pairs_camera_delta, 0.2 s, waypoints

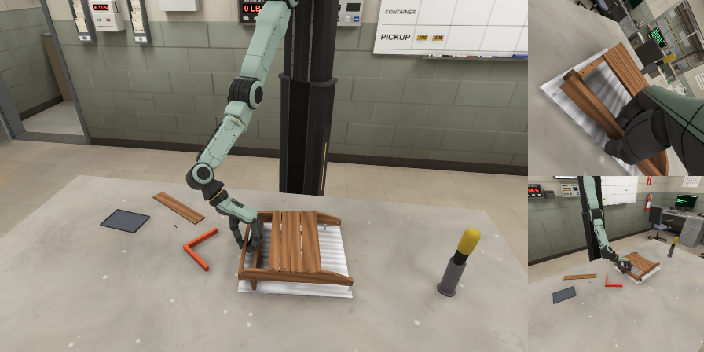R -58 216 1036, 6 97 23, 99 -3 -11, 5, tips 20 44 149, 27 67 151, 5 70 150, -16 70 146. Base. Camera 768, -1 -85 -53

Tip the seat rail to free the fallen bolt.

position x=-1 y=+0 z=+0 rotation rx=+0.0 ry=+0.0 rz=+0.0 grip=-5 thumb thumb_x=+3 thumb_y=+32 thumb_z=-14 index index_x=+0 index_y=-16 index_z=-7 middle middle_x=+0 middle_y=-10 middle_z=-3 ring ring_x=+1 ring_y=-5 ring_z=-2 | base forward=+0 left=+0 turn_left=+0.0
